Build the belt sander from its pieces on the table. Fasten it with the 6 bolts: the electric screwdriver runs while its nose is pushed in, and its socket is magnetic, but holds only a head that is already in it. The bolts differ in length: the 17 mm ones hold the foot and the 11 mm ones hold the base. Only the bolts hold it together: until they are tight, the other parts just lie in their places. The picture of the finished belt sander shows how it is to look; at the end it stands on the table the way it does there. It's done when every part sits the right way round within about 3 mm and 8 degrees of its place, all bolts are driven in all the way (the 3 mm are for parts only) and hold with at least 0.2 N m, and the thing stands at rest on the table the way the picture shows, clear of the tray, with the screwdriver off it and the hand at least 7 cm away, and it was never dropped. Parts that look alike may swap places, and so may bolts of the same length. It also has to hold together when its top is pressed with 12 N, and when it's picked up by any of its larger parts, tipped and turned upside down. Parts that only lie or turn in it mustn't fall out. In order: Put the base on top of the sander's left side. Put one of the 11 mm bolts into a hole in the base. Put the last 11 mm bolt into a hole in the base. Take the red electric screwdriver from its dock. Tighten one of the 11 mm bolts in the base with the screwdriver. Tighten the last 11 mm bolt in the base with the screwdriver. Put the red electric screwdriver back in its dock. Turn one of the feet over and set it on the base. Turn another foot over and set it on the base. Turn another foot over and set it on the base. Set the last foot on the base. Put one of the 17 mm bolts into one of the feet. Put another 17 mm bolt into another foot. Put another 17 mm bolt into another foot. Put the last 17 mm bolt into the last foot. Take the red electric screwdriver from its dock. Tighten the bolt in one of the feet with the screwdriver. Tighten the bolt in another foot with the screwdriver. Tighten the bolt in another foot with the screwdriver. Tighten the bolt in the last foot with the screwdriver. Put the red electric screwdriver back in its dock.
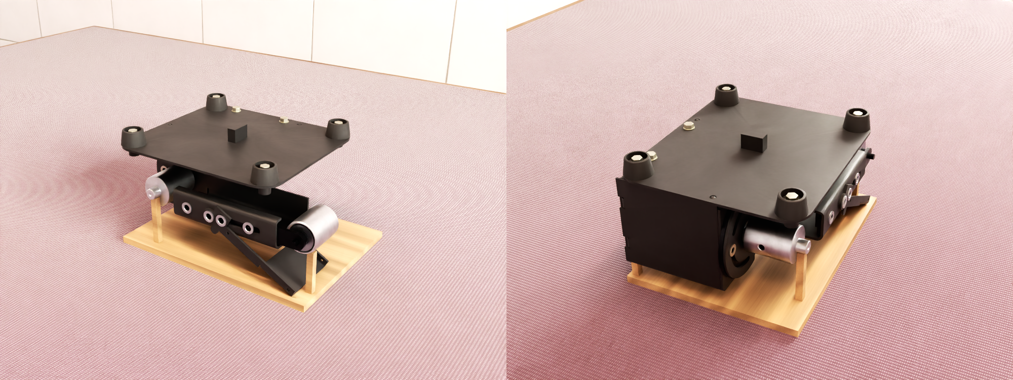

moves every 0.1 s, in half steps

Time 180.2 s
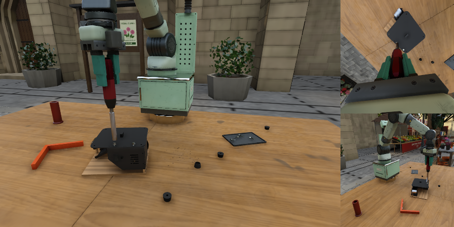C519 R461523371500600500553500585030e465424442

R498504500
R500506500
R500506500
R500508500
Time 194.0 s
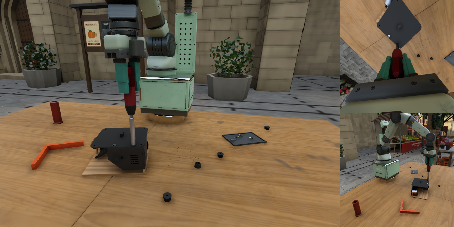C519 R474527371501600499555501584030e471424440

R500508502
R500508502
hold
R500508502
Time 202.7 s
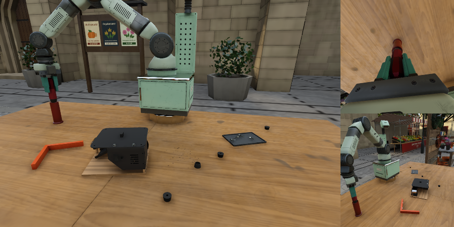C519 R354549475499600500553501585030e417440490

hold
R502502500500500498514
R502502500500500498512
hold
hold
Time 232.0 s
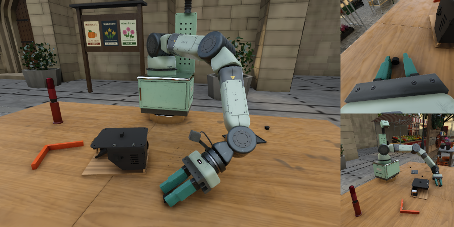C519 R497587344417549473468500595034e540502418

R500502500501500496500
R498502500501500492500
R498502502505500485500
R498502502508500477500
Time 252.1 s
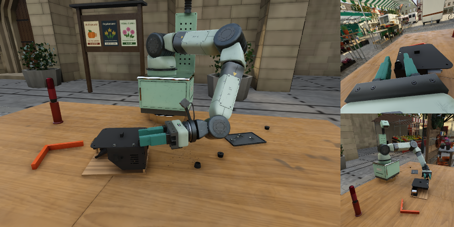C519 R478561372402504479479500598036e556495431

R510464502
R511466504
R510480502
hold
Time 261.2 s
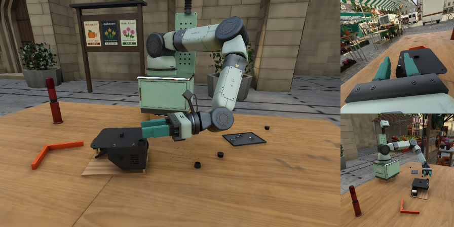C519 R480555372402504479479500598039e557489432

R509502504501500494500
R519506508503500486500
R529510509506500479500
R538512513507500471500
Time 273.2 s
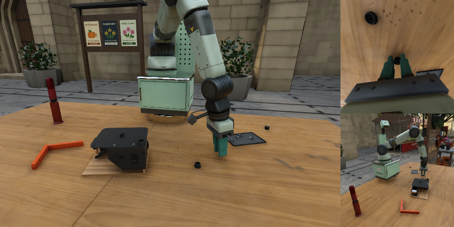C519 R545586392512599503477500597020e508455414

R504498489491500539500
R504498489491500539500
R504498489491498539500
R504498489491500539500e605522550
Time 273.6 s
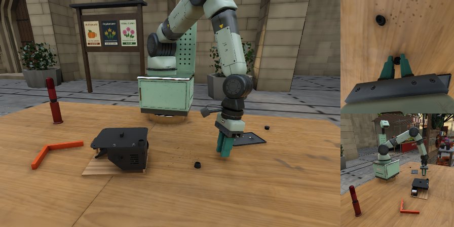C519 R546585390485599497476500597020e531455423

R506498489491500539500
R506498491491500539500
R504498489489500539500
R504498489489500539500
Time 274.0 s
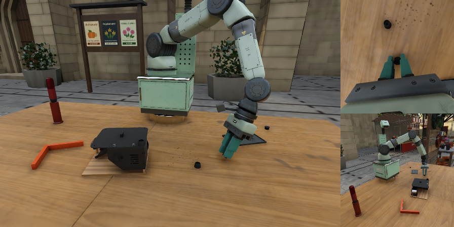C519 R547585388462592491477500597020e549462432

R504500491491500537500
R506500491491500537500
R506500489491500537500
R504498489491498539500
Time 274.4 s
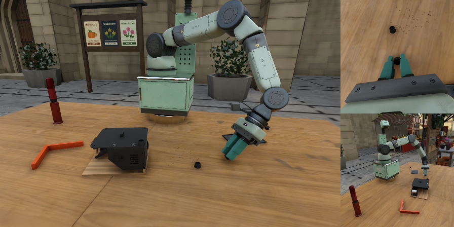C519 R548585385437576485477500597020e559474438

R504498489491498539500
R504500489491500537500
R504502491491500537500
R503508492492500533500
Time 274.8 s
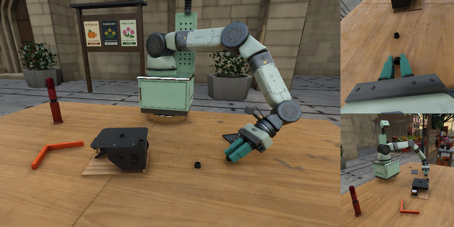C519 R549585383420556480476500597020e565491442

R501510494493500525500
R501512496
R500510498
R500506498
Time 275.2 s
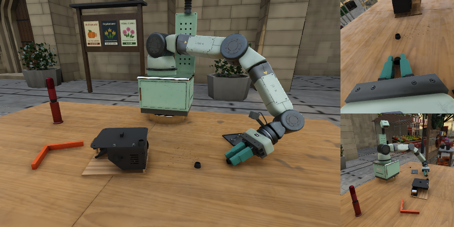C519 R549587383415549479476500597020e565501442

hold
hold
R500502500
hold
hold
R500502500500500500514
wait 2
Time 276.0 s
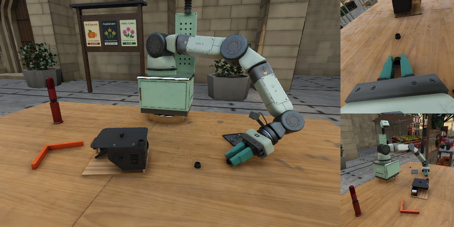C519 R549587383415549479476500597029e565502442

R500500500
R500500500500500498500
R500500500501500494500
R500500500502500488500
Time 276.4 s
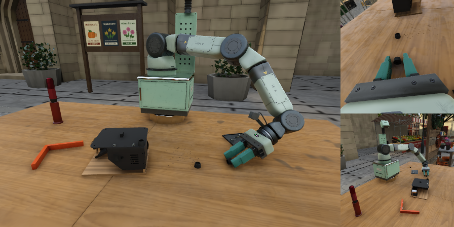C519 R549587383415549480476500597034e565501442

R498500500504500480500
R498502500507500473500
R498502500508500465500
R498502500509500463500
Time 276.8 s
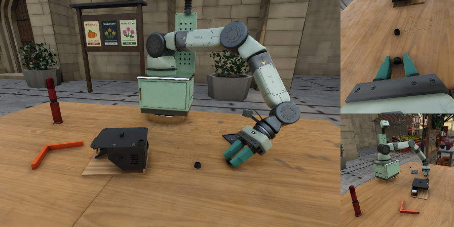C519 R549588382426565482476500597034e563489440

R500502500509500461500
R500504500509500461500
R500502500510500459500
R498502500511500461500
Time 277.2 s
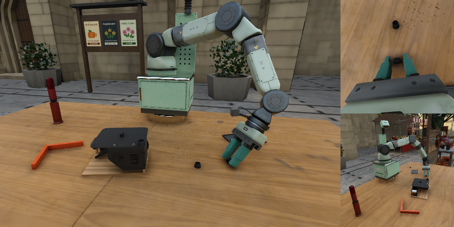C519 R549588382444582486476500597034e556475434

R498502500509500461500
R498504500509500461500
R498502500509500461500
R496504497509500461500
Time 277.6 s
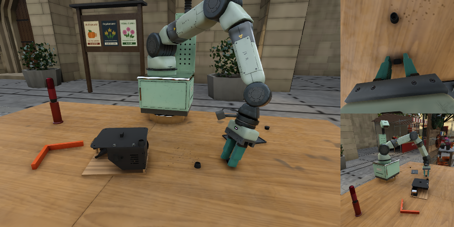C519 R548589382472596493476500597034e542465426

R496504499511500461500
R496504499511500461500
R498502498509500461500
R500502500509500463500
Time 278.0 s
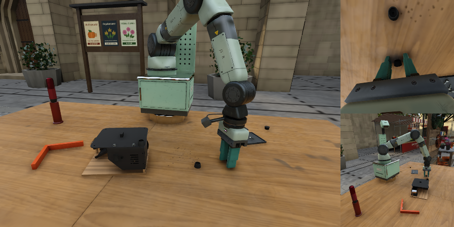C519 R548589382495600499476500597034e523461416

R498502500508500467500
R498502500507500475500
R498502500503500484500
R500500500502500490500
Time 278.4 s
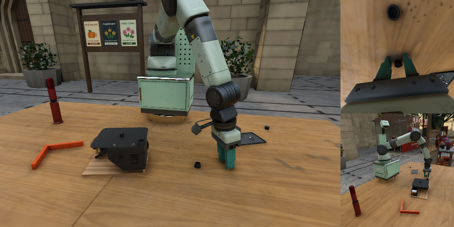C519 R547590382517599504476500597034e507463411

hold
hold
hold
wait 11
R500500500500500500466
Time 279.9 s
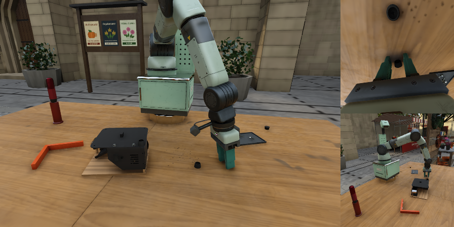C519 R547590382519598504476500597034e505463410

hold
hold
hold
hold
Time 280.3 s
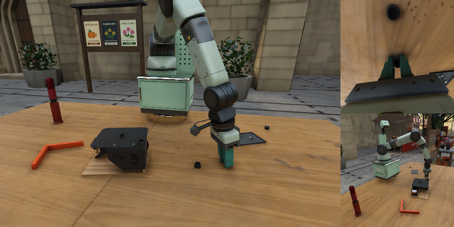C519 R547590382519598504476500597020e505463410

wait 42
R500498500
R500492502
R489478504499500506500
R474464507497500516500
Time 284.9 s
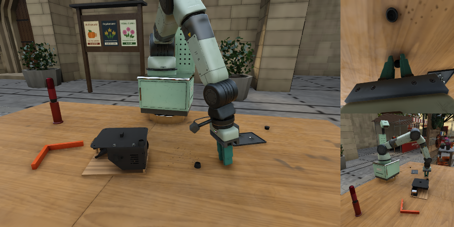C519 R546587383516599504476500597019e506461411

R457452512493498525500
R442450516492498533500
R432448516491498539500e573440558
R430452516490500541500
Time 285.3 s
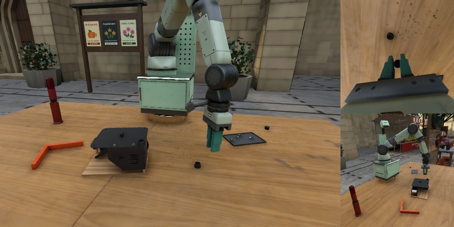C519 R536578385497600499475500597019e516448420

R430454518490498541500
R432456518490498541500
R434460516491498539500
R436462515490500541500
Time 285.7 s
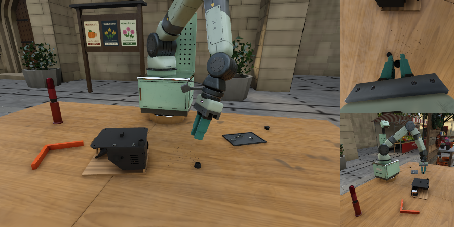C519 R520568389467594491474500597019e529442432

R438466515490498541500
R442468516488498541500
R442472516488498541500
R446474515489498539500
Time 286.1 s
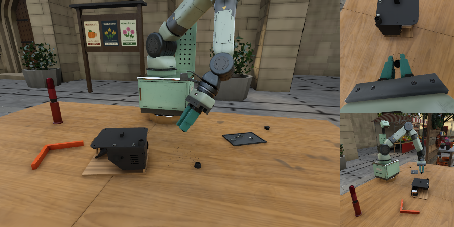C519 R508562392442580484473500596019e542443441

R446478515489498539500e570540539
R448482517489500539500
R450486515489500539500
R449486513488498541500
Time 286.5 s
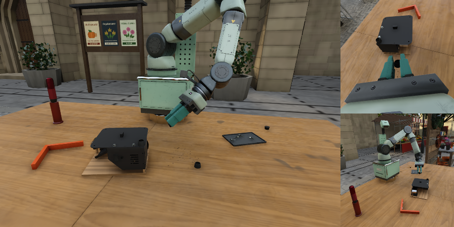C519 R499558395426563478472500596019e556452448

R449488513488498541500
R451490513489498539500
R452494516489498537500
R452498516489498539500
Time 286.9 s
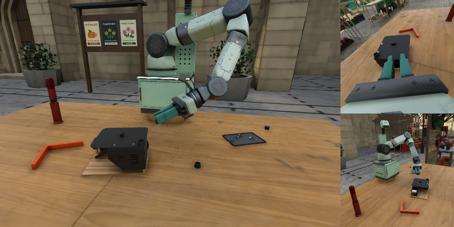C519 R487556398411535472471500596019e567468454

R455502514489498539500
R455504512489498539500
R461510511490498533500
R468518510491500527500
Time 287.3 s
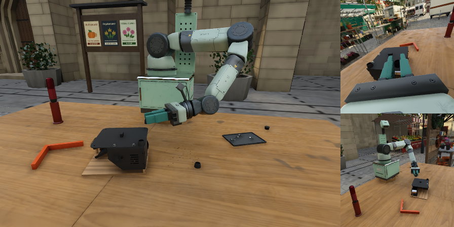C519 R478558400405510470469500595019e573490457

R480520507495500515500
R491516502499500508500
R498508500
hold
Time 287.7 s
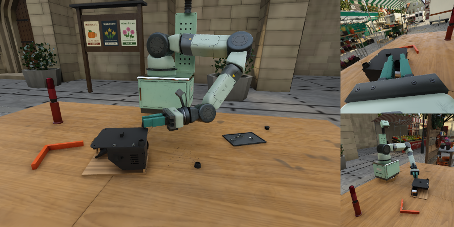C519 R477560401405504470470500595019e573498457

hold
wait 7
R500502500
hold
hold
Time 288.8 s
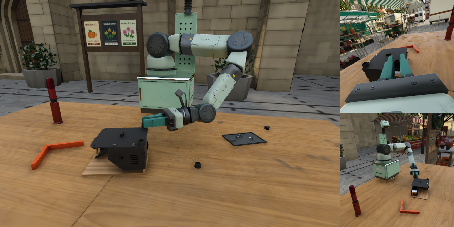C519 R477561401405504470470500595019e573499457

hold
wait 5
R500504500
R500508498
R500508500
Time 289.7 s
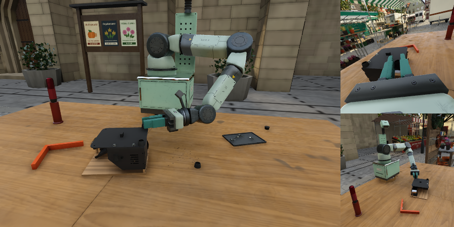C519 R477562401405504470470500595019e573499456

R500506500
R500504500
R500504500
R500504500e501506504
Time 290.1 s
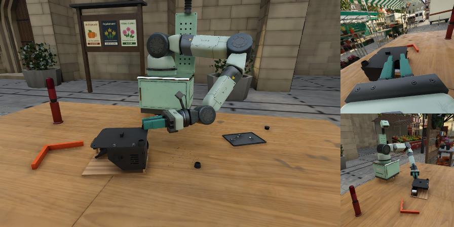C519 R477562401405504470470500595019e573500456

R500504500
hold
R500500500
hold
hold
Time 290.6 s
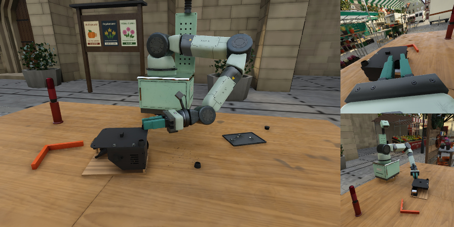C519 R477562401405504470470500595019e573501457

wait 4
R500500500500500500514
R500500500500500500511
hold
hold
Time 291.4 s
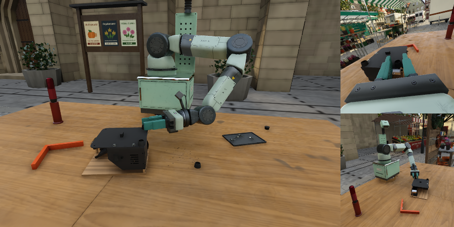C519 R477562401405504470470500595030e573501457

R500500500500500500506
R502488500
R502472500
R508462501
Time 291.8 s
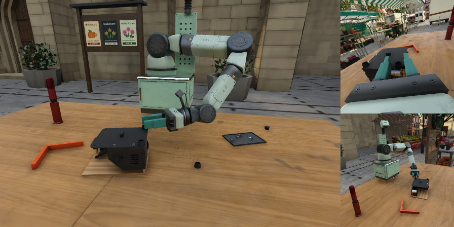C519 R477560401405504470469500595036e574498457

R512464502
R510476502
R504490503
hold
